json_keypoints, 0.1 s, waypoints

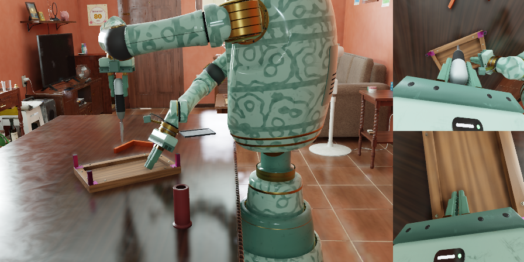R 409 110 26, 35 46 -81, 79 -61 0, 4. L 528 74 262, 1 -2 -100, -95 -30 -1, 32. Base. Camera -227 1250 483, 36 -90 -26, -93 -37 -3
{"right": {"points": [366.4, 53.9, 123.1, 399.1, 117.0, 25.6, 418.2, 102.3, 25.5]}, "left": {"points": [527.0, 76.1, 382.4, 503.6, 65.9, 262.3, 553.2, 81.4, 262.6]}, "base": [0.0, 0.0, 0.000]}

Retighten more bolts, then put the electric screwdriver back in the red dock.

{"right": {"points": [366.8, 54.4, 121.7, 398.2, 118.1, 24.1, 419.5, 101.6, 23.9]}, "left": {"points": [482.9, 26.6, 382.4, 463.5, 17.5, 262.5, 503.6, 30.0, 262.4]}, "base": [-0.2, -0.2, 0.000]}
